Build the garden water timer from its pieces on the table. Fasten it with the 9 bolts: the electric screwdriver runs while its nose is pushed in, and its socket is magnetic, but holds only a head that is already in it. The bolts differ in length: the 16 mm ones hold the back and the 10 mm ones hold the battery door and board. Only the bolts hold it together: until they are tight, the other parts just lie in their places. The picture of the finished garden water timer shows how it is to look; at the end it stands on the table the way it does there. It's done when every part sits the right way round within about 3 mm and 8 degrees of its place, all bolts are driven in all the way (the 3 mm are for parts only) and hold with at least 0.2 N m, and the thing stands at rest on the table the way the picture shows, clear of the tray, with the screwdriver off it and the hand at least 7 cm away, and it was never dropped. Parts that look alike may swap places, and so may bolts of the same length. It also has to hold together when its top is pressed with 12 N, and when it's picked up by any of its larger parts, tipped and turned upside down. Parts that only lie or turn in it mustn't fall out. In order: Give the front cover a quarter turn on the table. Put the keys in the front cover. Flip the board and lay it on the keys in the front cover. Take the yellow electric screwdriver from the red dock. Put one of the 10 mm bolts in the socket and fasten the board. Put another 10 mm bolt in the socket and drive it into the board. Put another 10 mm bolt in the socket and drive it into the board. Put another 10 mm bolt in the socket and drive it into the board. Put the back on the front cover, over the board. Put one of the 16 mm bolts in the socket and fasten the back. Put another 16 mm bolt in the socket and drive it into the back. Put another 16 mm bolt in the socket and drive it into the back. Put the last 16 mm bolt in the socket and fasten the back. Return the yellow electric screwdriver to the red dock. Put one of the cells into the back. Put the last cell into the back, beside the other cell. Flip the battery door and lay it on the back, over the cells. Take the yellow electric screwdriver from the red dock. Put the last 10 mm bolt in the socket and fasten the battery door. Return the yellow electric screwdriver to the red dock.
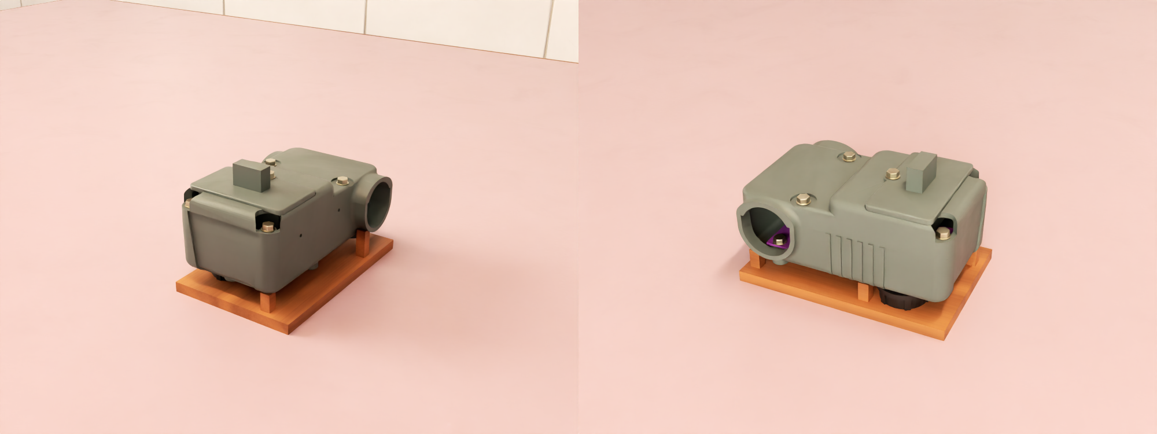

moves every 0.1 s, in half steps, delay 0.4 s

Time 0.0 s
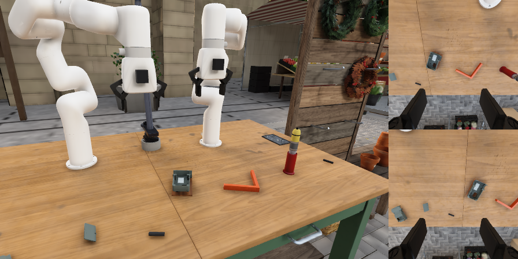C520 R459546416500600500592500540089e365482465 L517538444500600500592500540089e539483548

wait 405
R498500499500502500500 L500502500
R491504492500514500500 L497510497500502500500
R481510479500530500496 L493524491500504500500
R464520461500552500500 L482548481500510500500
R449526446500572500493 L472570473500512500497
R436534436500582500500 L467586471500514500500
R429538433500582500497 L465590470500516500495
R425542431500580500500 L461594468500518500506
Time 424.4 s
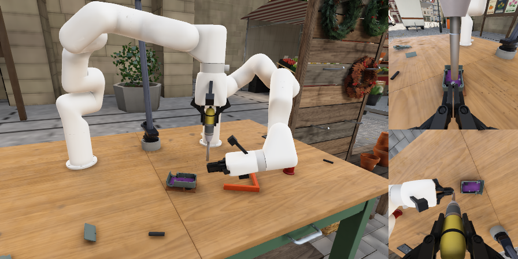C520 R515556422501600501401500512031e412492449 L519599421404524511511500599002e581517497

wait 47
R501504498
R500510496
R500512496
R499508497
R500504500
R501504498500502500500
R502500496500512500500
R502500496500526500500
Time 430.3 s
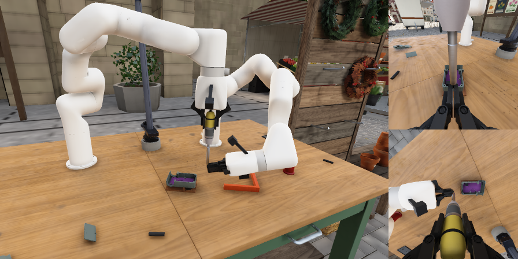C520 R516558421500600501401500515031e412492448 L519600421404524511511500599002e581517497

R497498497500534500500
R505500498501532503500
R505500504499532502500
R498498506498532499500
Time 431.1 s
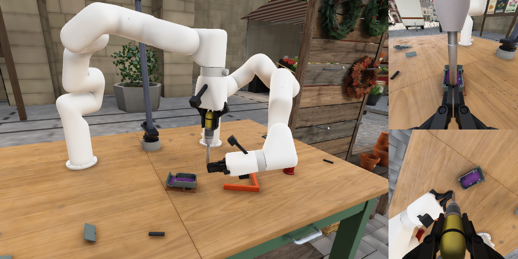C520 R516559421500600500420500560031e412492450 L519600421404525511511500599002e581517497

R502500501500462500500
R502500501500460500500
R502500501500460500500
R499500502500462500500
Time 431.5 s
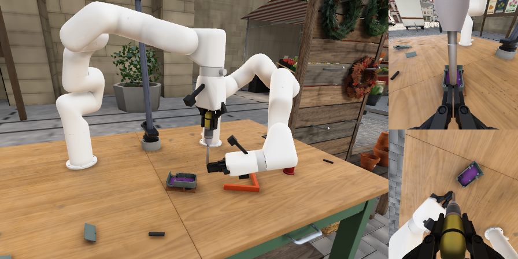C520 R515558421501600501430500572031e412491450 L519600421404524511511500599002e581517497

R498500499501462498500
R498500499501462498500
R500500500500460500500
R502500501500462500500
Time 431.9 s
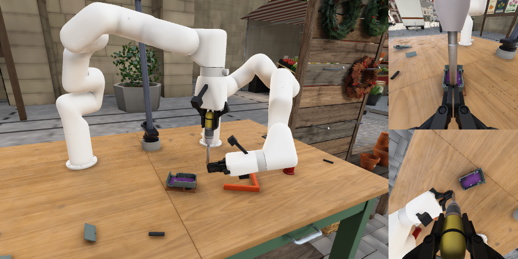C520 R516558421500600500413500549031e412492449 L519600421404524511511500599002e581517497

R500500500500462500500
R500500500500462500500
R502500501500462500500 L500498500
R501502498500462500500
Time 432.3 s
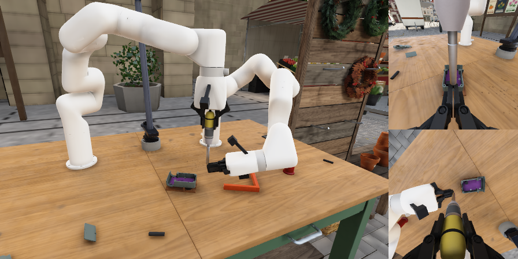C520 R515558421501600501402501522031e412492449 L519600421404524511511500599002e581517497

R500500500500462500500
R500500500500464500500
R500496500500486500500
R500498500500508500500
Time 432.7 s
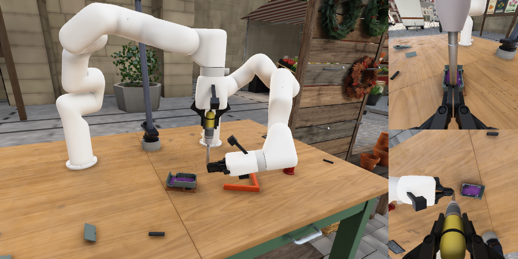C520 R516558421500600501400500493031e412492448 L519600421404524511511500599002e581517497

R500498500500516500500
R502498501500514500500
R502498501500510500500
hold
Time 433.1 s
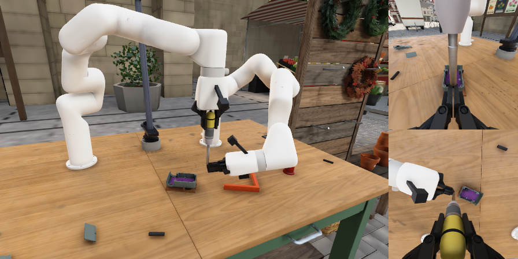C520 R516559421500600501404500472031e412492447 L519599421404524511511500599002e581516497

hold
R500498500
hold
hold
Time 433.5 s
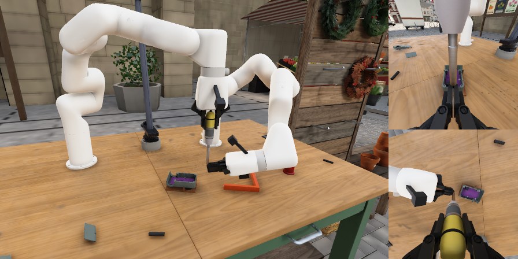C520 R516559421500600501402500482031e412492448 L519599421404524511511500599002e581517497

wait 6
R500498500501500498500
hold
hold
hold
hold
L500500500500500500518
hold
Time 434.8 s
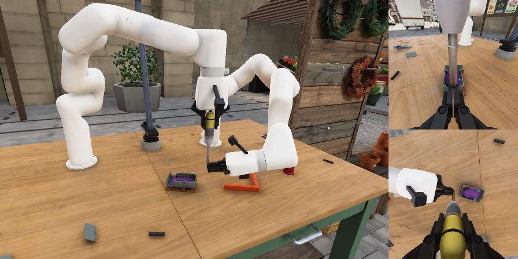C520 R516559421501600501402501482031e412492448 L519599421404524511511500599002e581517497

hold
hold
hold
hold
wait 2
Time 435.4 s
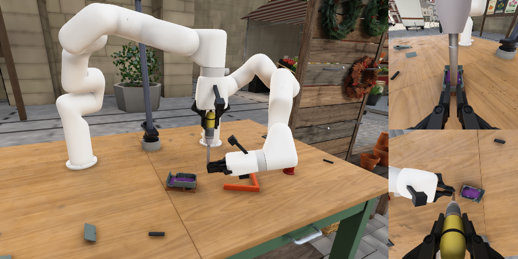C520 R516559422501600501402501482031e412492448 L519599421404524511511500599015e582517497

L503506499500500500518
L510518498
R493500501500504500500 L507530499501500498538
R480504502500512500500 L497536501501500494500
R470512500500520500500 L478538501498502490540
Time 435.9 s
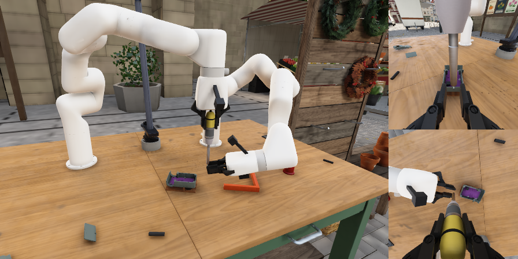C520 R516559421501600501402501482031e412492448 L519599421404524511511500599024e581517497

R464522498500526500500 L465544505497500488534
R461534499499526502500 L460538507498500488529
R463538500500524500500 L465526505499500491500
R469538502500520500500 L465516505
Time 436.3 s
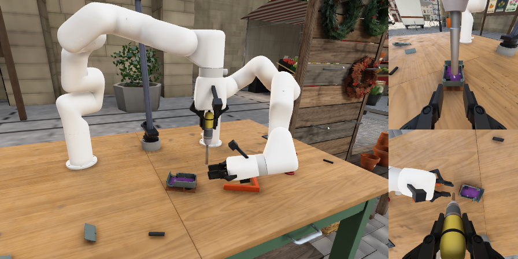C520 R514559422501600501401501486031e410491449 L519605421404526511511500599040e582519495

R477530499500514500500 L459514509501500498500
R487518501500508500500 L456514512
R496508500 L460514511
L467512510
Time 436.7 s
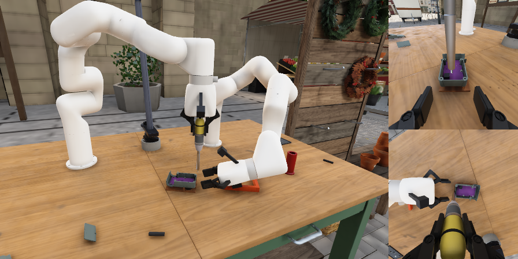C520 R506566422501600501400501504031e404487452 L513612421406534511511500599076e580519492

L473510512
R500498500
L485508509502502512460
L485508509501502513460
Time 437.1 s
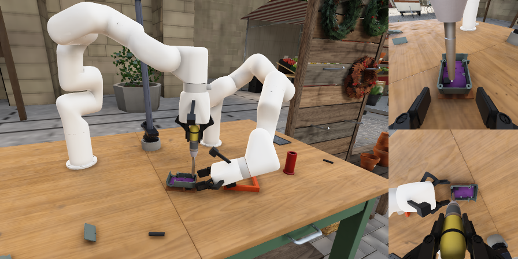C520 R503571421501600501401501512031e402487452 L507614421408539510510500599078e577516492

L485508509501500513460
L485508509503500514460
L485508509503502514460
L488508508501502513490
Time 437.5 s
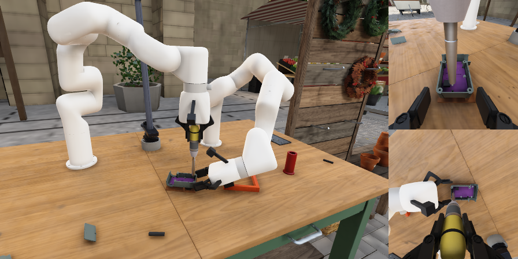C520 R503571422501600501401501512031e402487453 L506614422409540510511500599078e577516491

L488508508501502513490
L488508508503502514490
hold
hold
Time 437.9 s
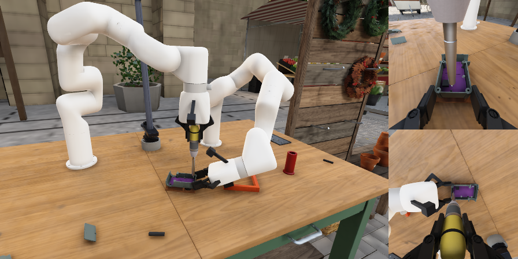C520 R503571422501600501401501512031e402487453 L505614422409539510511500599061e577516491

hold
hold
hold
hold
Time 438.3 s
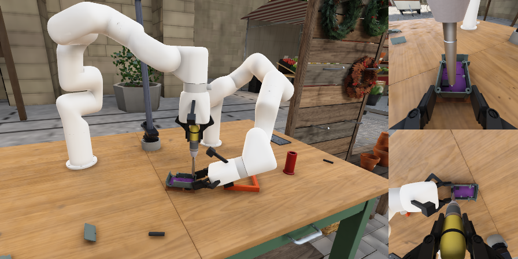C520 R503571422501600501401501512031e402487453 L505614422409540510511500599061e577516491

hold
hold
hold
hold
hold
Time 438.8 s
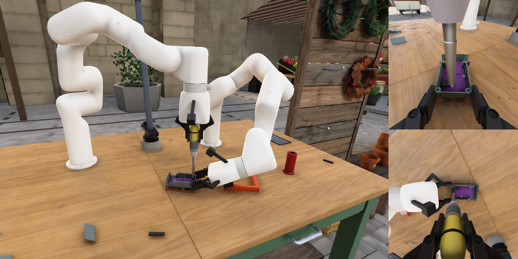C520 R503571422501600501401501512031e402487453 L505614422409539510511500599061e577516491

hold
hold
hold
hold
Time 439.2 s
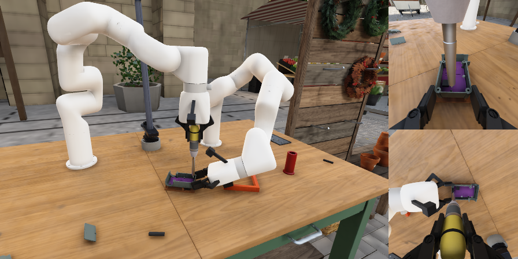C520 R503571422501600501401501512031e402487453 L505614422409540510511500599061e577516491

hold
hold
hold
hold
hold
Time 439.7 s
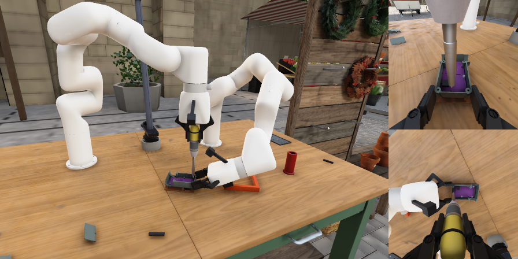C520 R503571422501600501401501512031e402487453 L505614422409539510511500599061e577516491

hold
hold
hold
L506508502
hold
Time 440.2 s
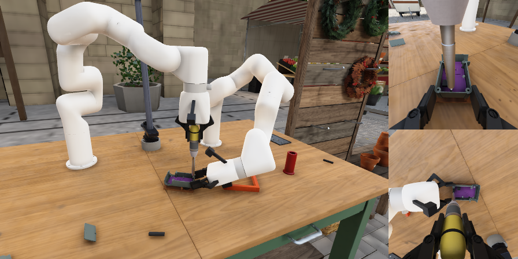C520 R503571422501600501401501512031e402487453 L504614422408538511512500599061e577517491

hold
hold
hold
L510506502501494507500
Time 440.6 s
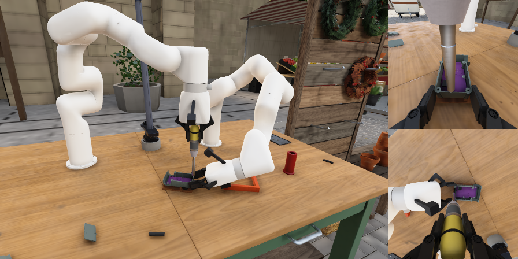C520 R503571422501600501401501512031e402487453 L503614422408538512513500599061e577518490

L510506502
hold
hold
hold
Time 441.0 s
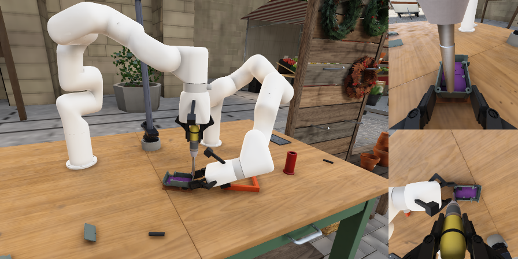C520 R503571422501600501401501512031e402487453 L503614423408536512513500599061e577518490

hold
hold
hold
hold
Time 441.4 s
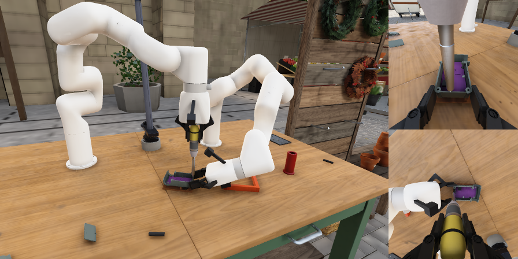C520 R503571422501600501401501512031e402487453 L503614423408537511512500599061e577517490

hold
R500504500
R498508499
R498510499
R498508499
R499500502 L500500500500500500500
hold
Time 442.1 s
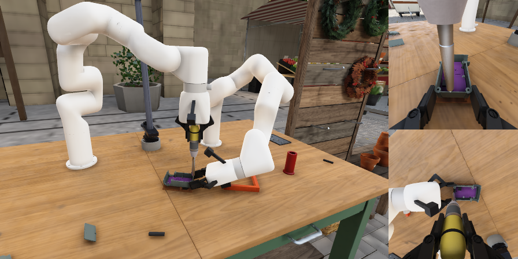C520 R503571422501600501401501512031e403487452 L503614423408537511512500599061e577517491

hold
hold
hold
hold
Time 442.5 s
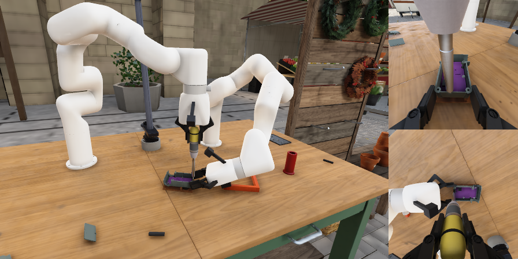C520 R503572421501600501401501512031e402487453 L503614423408539511511499599061e577516491

hold
hold
hold
R501500498
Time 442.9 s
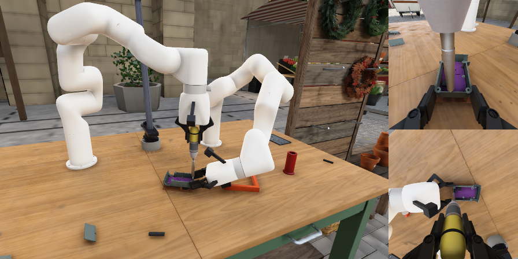C520 R503572422501600501401501512031e403487452 L503614423408538511512499599061e577517491

R500498500 L500498500500500500500
hold
hold
hold
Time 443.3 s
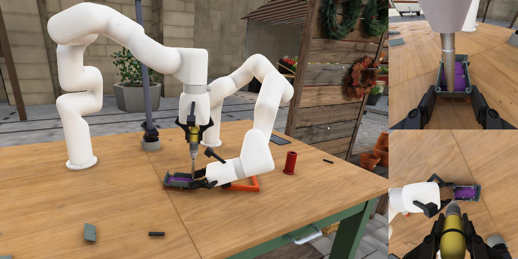C520 R503572422501600501401501512031e403487452 L503614423408538511512500599061e577517491

hold
hold
hold
hold
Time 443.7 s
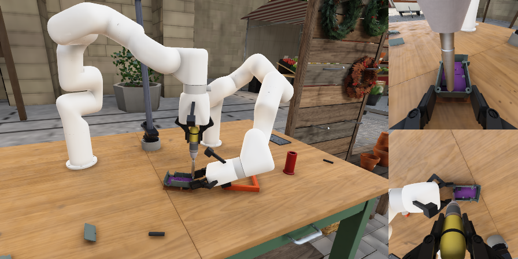C520 R503572422501600501401501512031e402487452 L503614423408538511512500599061e577517491

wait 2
R501502498
R501506498
R498510499
R500498500 L500498500
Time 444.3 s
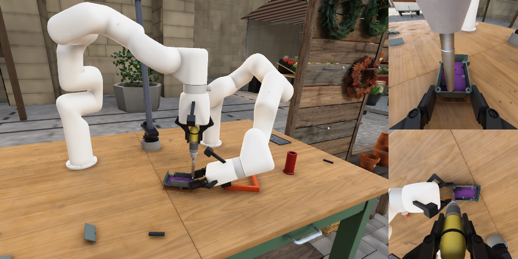C520 R503572422501600501401501512031e403487452 L503614423408538511512500599061e577516491

hold
hold
hold
hold
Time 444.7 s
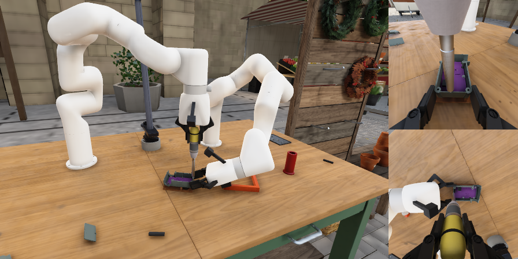C520 R503572422501600501401501512031e403487452 L503614423408538511512499599061e577517491

hold
hold
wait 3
R497504501
R497508501
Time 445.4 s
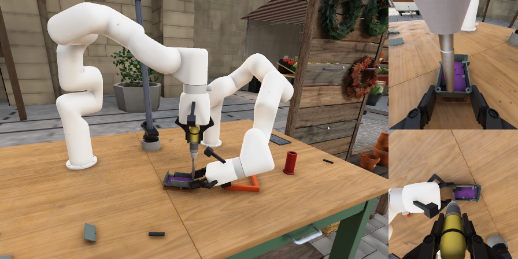C520 R503572422501600501401501512031e403487452 L503614423408538511512500599061e577516491

R496512500
R500498500
hold
L500500500
